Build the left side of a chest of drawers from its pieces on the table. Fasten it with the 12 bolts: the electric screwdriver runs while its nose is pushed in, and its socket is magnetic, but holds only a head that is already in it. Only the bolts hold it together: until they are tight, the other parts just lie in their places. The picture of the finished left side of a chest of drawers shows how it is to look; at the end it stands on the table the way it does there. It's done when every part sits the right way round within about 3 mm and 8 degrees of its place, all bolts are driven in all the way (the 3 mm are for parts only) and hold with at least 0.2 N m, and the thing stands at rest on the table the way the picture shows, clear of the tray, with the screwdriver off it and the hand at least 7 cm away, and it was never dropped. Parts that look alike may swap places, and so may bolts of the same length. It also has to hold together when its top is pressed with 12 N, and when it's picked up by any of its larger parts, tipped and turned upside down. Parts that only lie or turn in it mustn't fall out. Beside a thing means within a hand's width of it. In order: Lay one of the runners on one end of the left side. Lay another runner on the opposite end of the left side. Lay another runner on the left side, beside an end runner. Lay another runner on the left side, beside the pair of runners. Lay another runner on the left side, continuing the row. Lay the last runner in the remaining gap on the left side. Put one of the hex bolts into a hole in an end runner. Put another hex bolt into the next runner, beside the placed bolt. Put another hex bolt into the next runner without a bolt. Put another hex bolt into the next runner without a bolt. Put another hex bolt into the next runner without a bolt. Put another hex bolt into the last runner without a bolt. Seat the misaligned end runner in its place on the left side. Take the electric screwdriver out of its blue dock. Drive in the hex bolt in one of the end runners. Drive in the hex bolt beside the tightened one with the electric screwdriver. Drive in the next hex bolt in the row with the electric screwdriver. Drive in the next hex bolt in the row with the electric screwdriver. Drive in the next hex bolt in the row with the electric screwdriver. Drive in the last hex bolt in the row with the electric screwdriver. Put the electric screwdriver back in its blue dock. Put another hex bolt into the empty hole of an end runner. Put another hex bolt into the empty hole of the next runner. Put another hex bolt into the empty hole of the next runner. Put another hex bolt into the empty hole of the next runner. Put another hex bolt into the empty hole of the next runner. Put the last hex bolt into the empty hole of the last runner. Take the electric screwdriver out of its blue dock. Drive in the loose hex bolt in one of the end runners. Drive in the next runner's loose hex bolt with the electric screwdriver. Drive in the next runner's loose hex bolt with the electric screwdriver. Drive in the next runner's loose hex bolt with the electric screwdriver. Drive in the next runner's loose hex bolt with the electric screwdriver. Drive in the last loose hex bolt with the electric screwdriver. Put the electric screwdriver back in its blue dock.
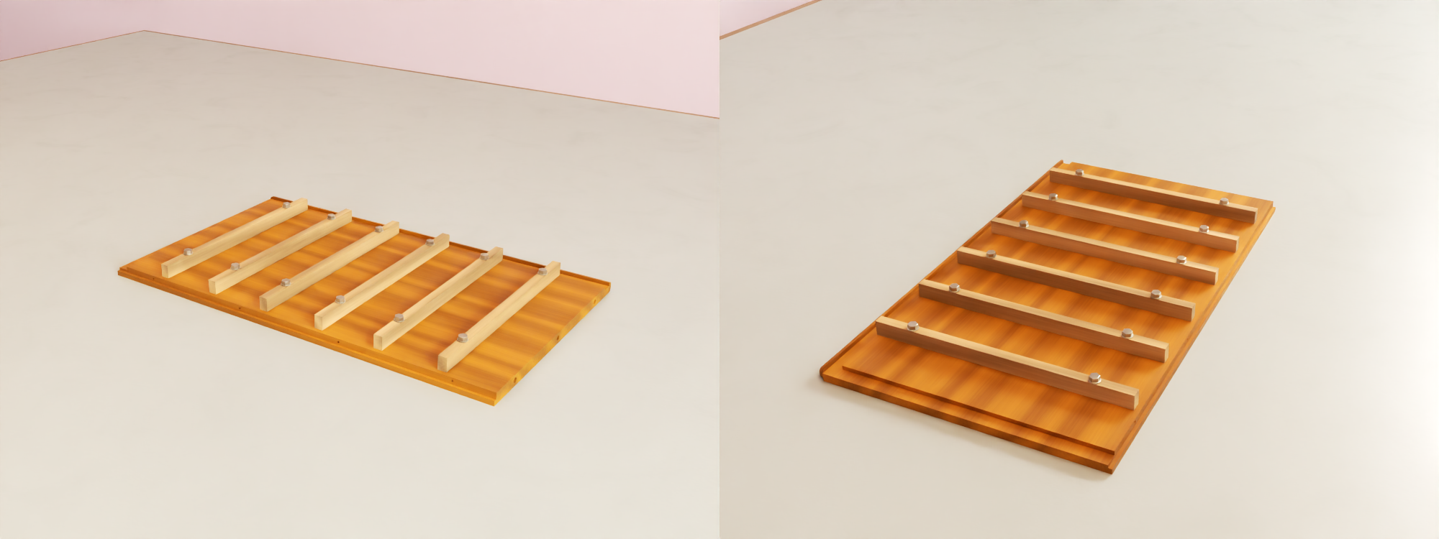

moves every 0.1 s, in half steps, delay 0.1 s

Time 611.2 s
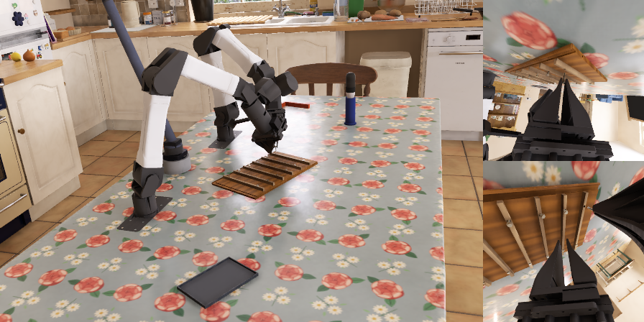C523 R511646614546586522542457580012 L516650633498571429600500497006

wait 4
L498508501
L497510499
L497512499
L497512497
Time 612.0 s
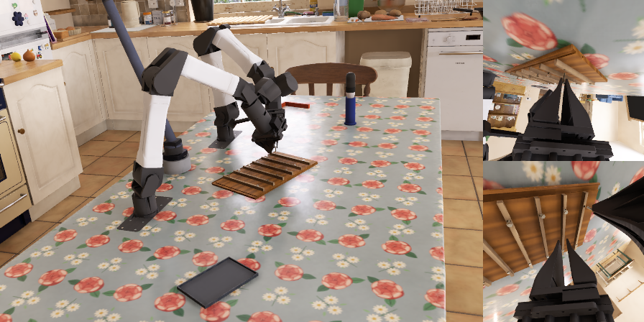C523 R511646614546586522542457580012 L515651633498571429600500497006

L497512499
L497512499
hold
hold
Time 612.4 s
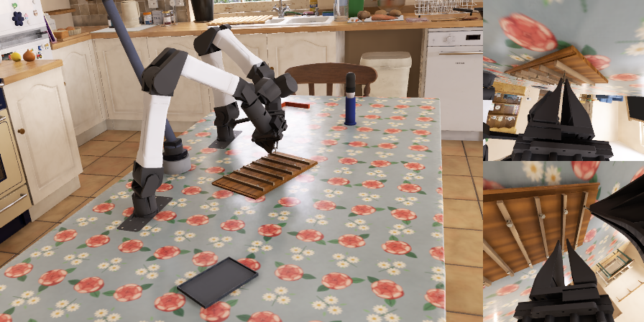C523 R511646614546586522542457580012 L515652633498571429600500497006

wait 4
L498510501
L498512501
L497512503
L497512503
